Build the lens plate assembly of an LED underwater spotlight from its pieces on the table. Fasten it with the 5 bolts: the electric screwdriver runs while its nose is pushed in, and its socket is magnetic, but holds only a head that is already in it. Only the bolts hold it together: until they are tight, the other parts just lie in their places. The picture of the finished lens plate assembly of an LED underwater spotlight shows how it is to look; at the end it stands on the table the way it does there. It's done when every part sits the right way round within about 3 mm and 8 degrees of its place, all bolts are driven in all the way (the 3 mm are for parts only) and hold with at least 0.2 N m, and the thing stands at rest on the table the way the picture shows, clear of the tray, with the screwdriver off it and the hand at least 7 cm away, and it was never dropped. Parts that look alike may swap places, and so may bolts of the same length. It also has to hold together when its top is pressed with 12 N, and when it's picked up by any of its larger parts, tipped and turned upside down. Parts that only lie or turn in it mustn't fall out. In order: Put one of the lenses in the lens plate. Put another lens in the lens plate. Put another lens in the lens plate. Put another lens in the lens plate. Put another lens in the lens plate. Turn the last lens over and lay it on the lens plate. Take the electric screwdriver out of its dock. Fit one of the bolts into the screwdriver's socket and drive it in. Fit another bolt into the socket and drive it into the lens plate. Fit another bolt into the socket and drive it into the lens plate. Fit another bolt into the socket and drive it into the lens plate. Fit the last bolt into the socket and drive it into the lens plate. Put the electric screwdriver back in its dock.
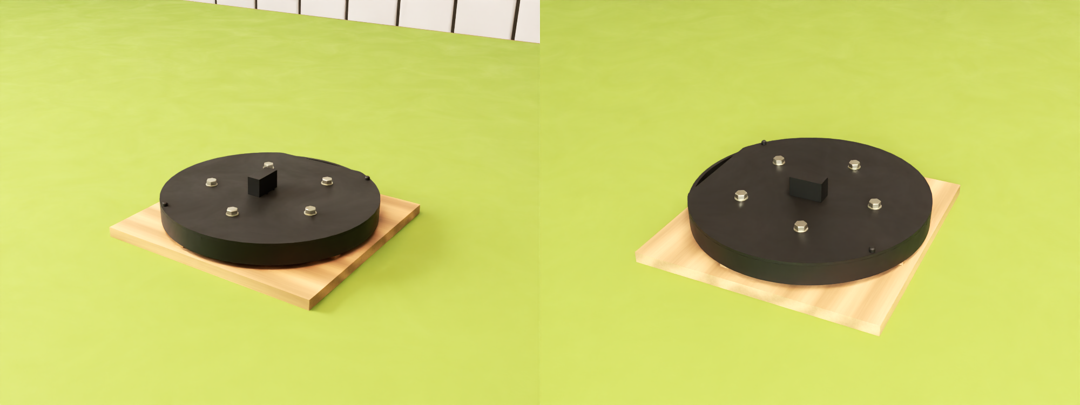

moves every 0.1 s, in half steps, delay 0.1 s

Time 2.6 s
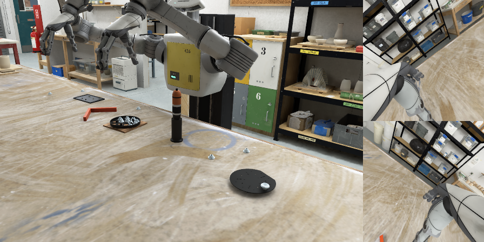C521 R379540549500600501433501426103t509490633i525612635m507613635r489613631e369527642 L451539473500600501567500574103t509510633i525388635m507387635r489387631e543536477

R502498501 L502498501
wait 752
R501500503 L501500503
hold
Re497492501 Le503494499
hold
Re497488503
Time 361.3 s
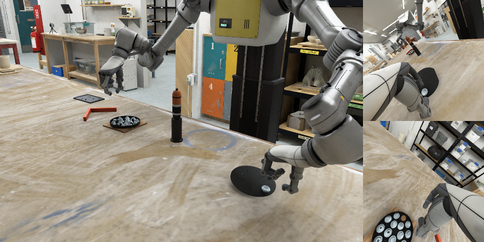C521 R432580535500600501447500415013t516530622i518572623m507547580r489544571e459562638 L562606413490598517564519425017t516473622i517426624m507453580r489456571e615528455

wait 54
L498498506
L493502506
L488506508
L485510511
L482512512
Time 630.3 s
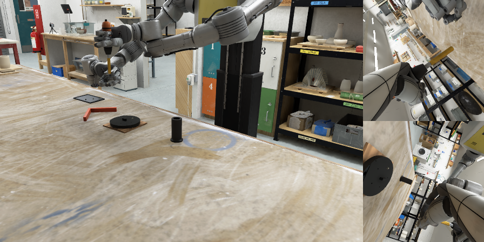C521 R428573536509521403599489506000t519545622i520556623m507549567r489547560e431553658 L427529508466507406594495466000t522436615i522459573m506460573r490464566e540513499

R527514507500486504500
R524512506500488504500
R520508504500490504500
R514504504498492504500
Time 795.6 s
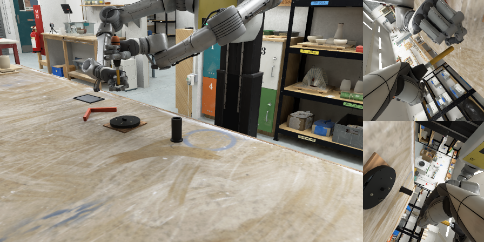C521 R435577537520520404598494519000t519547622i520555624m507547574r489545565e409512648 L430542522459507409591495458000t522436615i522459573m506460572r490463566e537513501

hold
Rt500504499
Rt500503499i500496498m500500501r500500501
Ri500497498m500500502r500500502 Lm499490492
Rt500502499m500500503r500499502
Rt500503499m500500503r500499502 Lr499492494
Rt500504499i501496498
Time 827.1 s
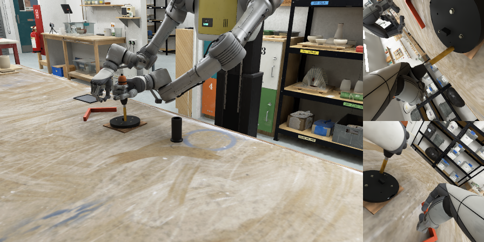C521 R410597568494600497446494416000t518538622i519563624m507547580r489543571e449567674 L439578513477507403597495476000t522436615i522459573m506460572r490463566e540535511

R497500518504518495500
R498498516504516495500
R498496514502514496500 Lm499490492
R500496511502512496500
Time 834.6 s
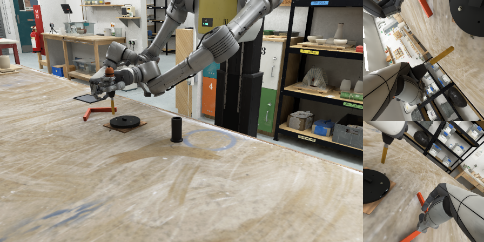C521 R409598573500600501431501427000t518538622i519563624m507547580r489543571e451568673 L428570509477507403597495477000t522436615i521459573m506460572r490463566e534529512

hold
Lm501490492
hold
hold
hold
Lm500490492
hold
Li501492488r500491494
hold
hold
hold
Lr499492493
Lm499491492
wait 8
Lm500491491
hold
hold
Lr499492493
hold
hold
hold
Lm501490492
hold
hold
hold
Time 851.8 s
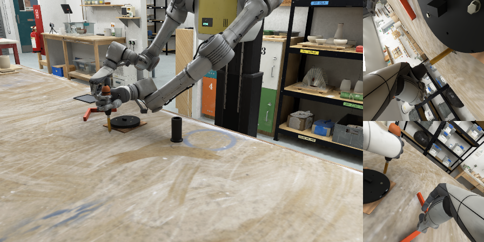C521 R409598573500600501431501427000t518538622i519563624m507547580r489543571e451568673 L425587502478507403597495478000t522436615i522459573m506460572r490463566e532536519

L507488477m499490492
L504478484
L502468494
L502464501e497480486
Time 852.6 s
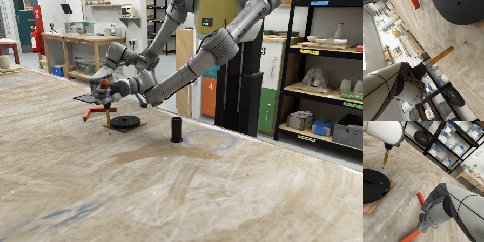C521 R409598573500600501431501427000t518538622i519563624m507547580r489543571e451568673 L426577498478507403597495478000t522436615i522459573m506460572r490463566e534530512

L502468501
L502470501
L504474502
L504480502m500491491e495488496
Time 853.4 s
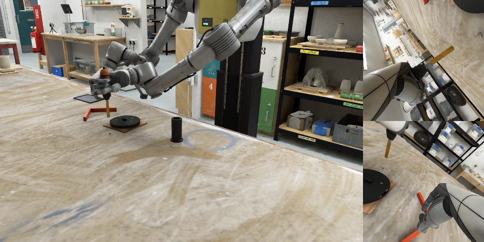C521 R409598573500600501431501427000t518538622i519563624m507547580r489543571e451568673 L426569499478507403597495478000t522436615i522459573m506460572r490463566e535526510

Lm501490492
hold
hold
hold
hold
Lm500490492
hold
hold
hold
Lm499490492
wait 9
Lm500491491
hold
hold
hold
Lm501490492
hold
hold
hold
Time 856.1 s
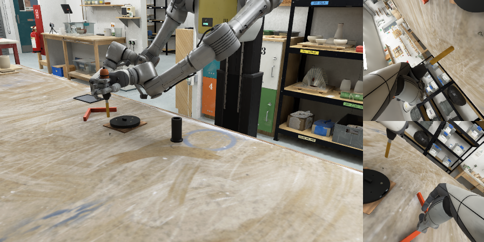C521 R409598573500600501431501427000t518538622i519563624m507547580r489543571e451568673 L426569499478507403597495478000t522436615i522459573m506460572r490463566e534527510

hold
Lm500490492
hold
hold
hold
Lm499490492
hold
hold
hold
hold
hold
hold
hold
hold
hold
Lm500490491
hold
hold
hold
Lm501490492
hold
hold
hold
hold
hold
Lm500490492
hold
hold
hold
Lm499490492
hold
hold
hold
hold
hold
hold
hold
hold
hold
Lm500491491
hold
hold
hold
hold
hold
Lm501490492
hold
hold
hold
hold
Lm500490492
hold
hold
hold
hold
Lm499490492
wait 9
Lm500490491
hold
hold
Lm501490492
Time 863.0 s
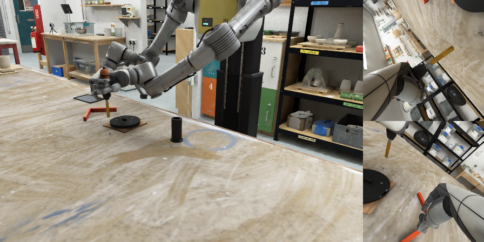C521 R409598573500600501431501427000t518538622i519563624m507547580r489543571e451568673 L426569499478507403597495478000t522436615i522459573m506460572r490463566e534527510

hold
hold
hold
hold
hold
Lm500490492
hold
hold
hold
Lm499491491
hold
hold
hold
Lm500490492
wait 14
Lm501490492r499492493
hold
hold
R503496499 L504494502
R506498492500502500500 L504486502
R512498481501504498500 L504476500m500490492
R520500467500508494500 L504462500
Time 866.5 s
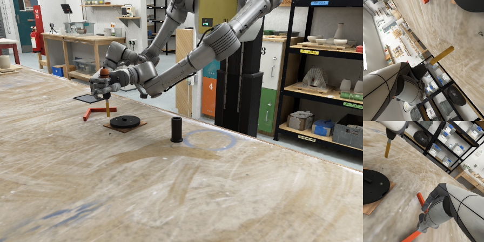C521 R409598572501600501431501428000t518538622i519563624m507547580r489543571e452569671 L426568499478507403597495478000t522436615i522459573m506460572r490463566e535526509

R526502454501512492500 L510448498500498500500
R533502438502516490500 L532440492500496500500e517468470
R538504425502518490500 L558440481500492500500
R539500412503522493500 L578442474502488501500m499490492
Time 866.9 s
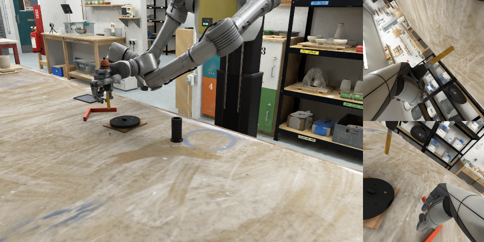C521 R414599561508600501424507435000t518538622i519563624m507547580r489543571e454571656 L430558498480507402598495479000t522436615i522459573m506460572r490463566e539520503

R541494407504524495500 L588444472502486501500e552476459
R542488405505526498500 L590448471500484500500
R541482407504526502500e516482390 L588448472499484502500e551476465
R538476410502526505500e493466402 L586450471499484502500
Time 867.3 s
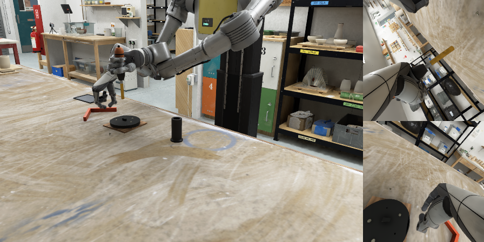C521 R423598541512599503414512450000t518538622i519563624m507547580r489543571e459570633 L448547491488507401599495488000t522436615i522459573m506460572r490463566e551514494

R534472413502528512500e475452409 L583452472500484500500
R531470422501528513500e472446417 L578458474500486500500
R526474433498524514500e490456424 L570462477500486500500
R518496451497518512500 L562464482498486499500
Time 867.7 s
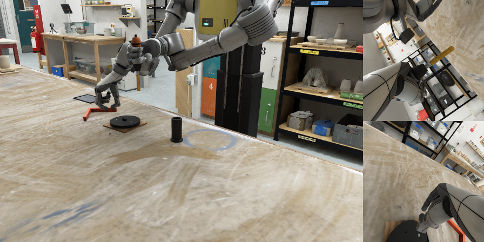C521 R429593523505600502405505468000t518538622i519563624m507547580r489543571e455561616 L465538485497507400600496497000t522436615i522459573m506460572r490463566e563509488

R512524470496512509500 L554468486498488499500m500491491
R505540487498506506500 L546474489500490500500
R502544496 L541476491500492500500
R499540502 L534478492500494500500
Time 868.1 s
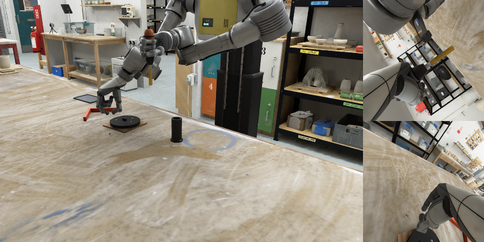C521 R431598517499600501403499476000t518538622i519563624m507547580r489543571e459561612 L476532482504507400600496504000t522436615i522459573m506460572r490463566e570507486

R501534503 L528480495500494500500m501490492e516486494
R501524503 L520486498
R500516504 L513490499500496500500
hold
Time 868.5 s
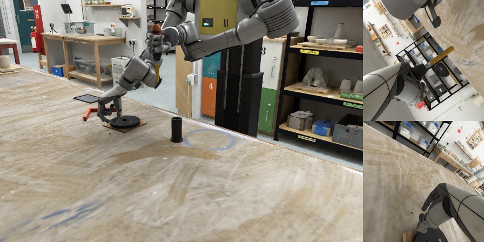C521 R431605517499600501403499475000t518538622i519563624m507547580r489543571e460562613 L481529480507507400600495506000t522436615i522459573m506460572r490463566e573505485

L504496502
hold
R499498502 Lm500490492r500492493
L500496504502500501500
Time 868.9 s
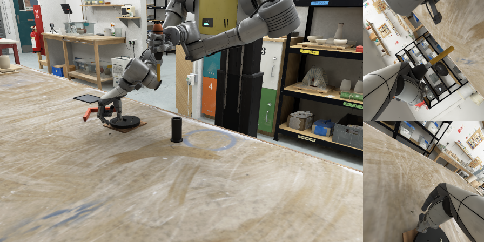C521 R431606517499600501403499475000t518538622i519563624m507547580r489543571e460562613 L482529480508506400600495508000t522436615i522459573m506460572r490463566e573505485

hold
hold
hold
Lm499490492
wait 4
Lr499492493
hold
hold
hold
Lm500491491
hold
hold
hold
Lm501490492
hold
hold
hold
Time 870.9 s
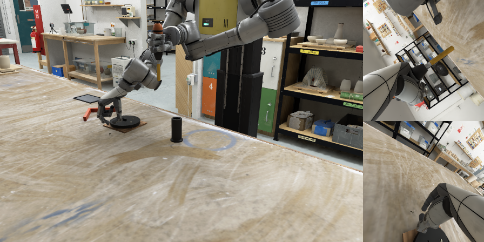C521 R431606517499600501403499475000t518538622i519563624m507547580r489543571e460562613 L482529480508507401600496507000t522436615i522459573m506460572r490463566e573505485

hold
hold
Lm500490492
hold
hold
hold
hold
Lm499490492
hold
hold
hold
hold
hold
hold
hold
Lm500491491
hold
hold
hold
hold
Lm501490492
hold
hold
hold
hold
hold
Lm500490492
hold
hold
hold
hold
Lm499490492
hold
hold
hold
hold
hold
hold
hold
Lm500491491
hold
hold
hold
Lm501490492
hold
hold
hold
hold
hold
Lm500490492
hold
hold
hold
hold
Lm499490492
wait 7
Lm500491491
hold
R500500500
R499504497
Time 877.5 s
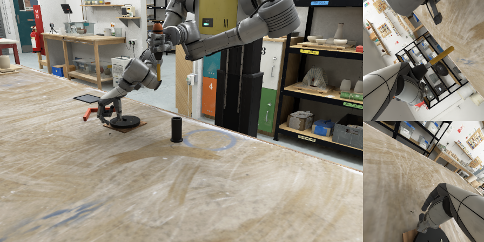C521 R431606517499600501403499475000t518538622i519563624m507547580r489543571e460562613 L482529480508507401600496507000t522436615i522459573m506460572r490463566e573505485

R499510491 Lm501490492r499492494
R502516486
R501518483500498500500e500486480
R498520484
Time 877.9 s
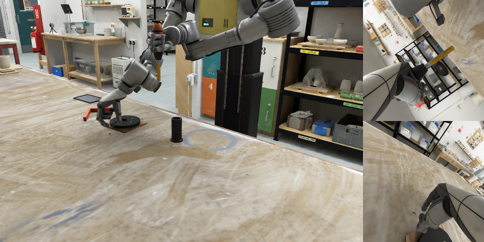C521 R431609514499600501403500475000t518538622i519563624m507547580r489543571e461560610 L482529480508507401600496508000t522436615i522459573m506460572r490463566e573505485

R496518488
R499518493498498499500
R499516497
R500514500 Lm500490492
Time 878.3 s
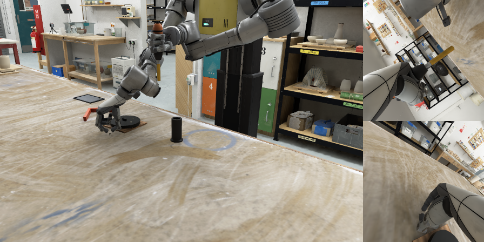C521 R430613511499600501403500474000t518538622i519563624m507547580r489543571e462559608 L482529480508507401600496507000t522436615i522459573m506460572r490463566e573505485

R501512503
R501508503
R503504503 Lr500492493
hold
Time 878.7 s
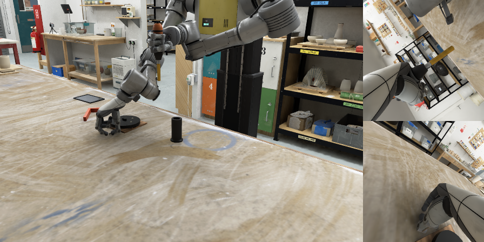C521 R430615511499600500403499474000t518538622i519563623m507547580r489543571e462560607 L482529480508507401600496507000t522436615i522459573m506460572r490463566e573505485

L499498502m499491491
Ri500499500 Lr499492493
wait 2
R501504503
R501506503t500501500i499499501 Lm500490492
hold
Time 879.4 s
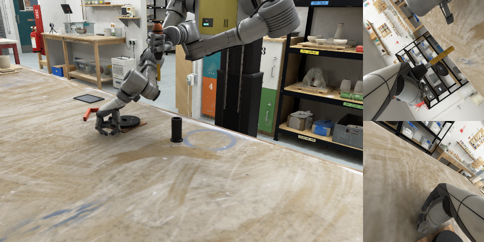C521 R430615511499600500404499474000t518538622i519562623m507547580r489543571e462560607 L482529480508507401600496507000t522436615i522459573m505460572r490463566e573505485

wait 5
Ri499500502 Lm501490492
Rt500501500
Rt500504500i500497501
Rt501505500i501495500
Rt501505500
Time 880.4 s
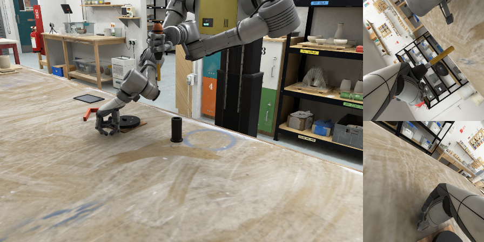C521 R429615511499600500403499474000t518542622i519561624m507547580r489543571e462559607 L482529480508507401600496507000t522436615i522459573m506460572r490463566e573505485

Rt501504500i501495500
Rt500501500i499500500
Rt500504499i500497499 Lm500491491
Rt501506497i501494497m500500497r500500497
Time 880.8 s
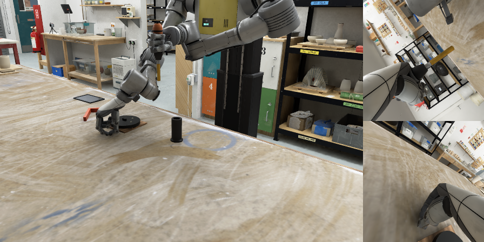C521 R430615511499600500404499474000t519545622i519559623m507547580r489543571e462560607 L482529480508507401600496507000t522436615i522459573m506460572r490463566e573505485

Rt500507497i501493497
Rt500506498i501494498m500500496r500500497
Rt500506498m500500497r500500497 Lm499490492
Rt500506498m500500497r500500497
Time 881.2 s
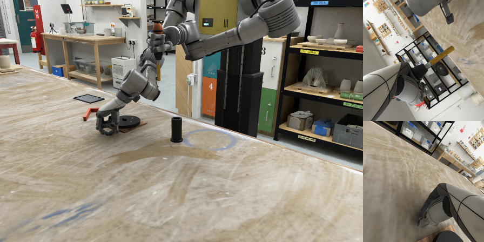C521 R430615511499600500404499474000t519546622i519558623m507547575r489543567e462560607 L482529480508507401600496507000t522436615i522459573m506460572r490463566e573505485

Rm500500497r500500497
Rm500500497r500501497
Rm500500497r500501497
Rm500500497r500501497
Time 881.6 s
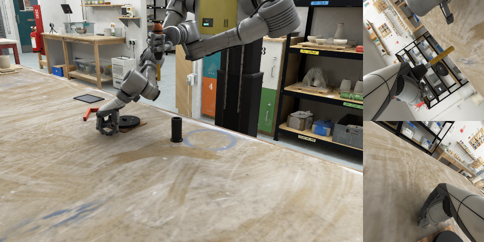C521 R430615511499600500404499474000t519546622i519558623m507547572r489544563e462560607 L482529480508507401600496507000t522436615i522459573m505460572r490463566e573505485

Rm500500497r500501498 Lm500490492
Rm500501498
Rm500501498r500502499
Rm500501499
R503500503
R505490504
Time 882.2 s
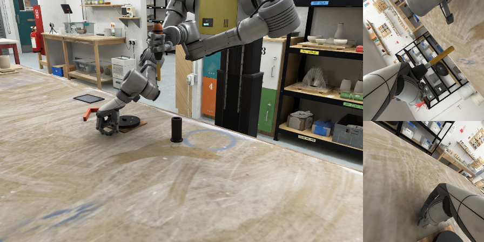C521 R430615511499600500404499474000t519546622i519558623m507548568r489546561e462560607 L482529480508507401600496507000t522436615i522459573m506460572r490463566e573505485

R503476503 Lm501490491
R499460502
R498456504
R498456504
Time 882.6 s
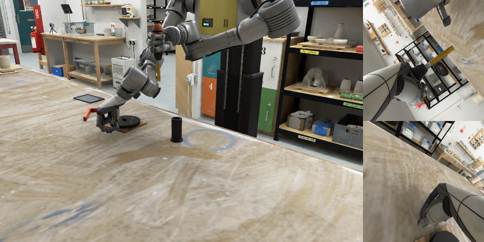C521 R430610511499600500404500474000t519546622i519558623m507548568r489546561e461559608 L482529480508507401600496507000t522436615i522459573m506460572r490463566e573505485

R499462502
R500468500t501506497
R500476500t501506497
R499482502t501506497 Lm500490492
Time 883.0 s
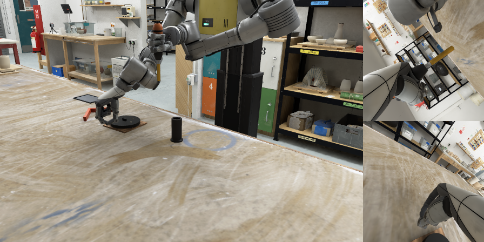C521 R430603511499600500404500474000t519546622i519558623m507548568r489546561e460558607 L482529480508507401600496508000t522436615i522459573m506460572r490463566e573505485

R499488502t501506497
Rt501506497
Rt501506497
Rt501506497
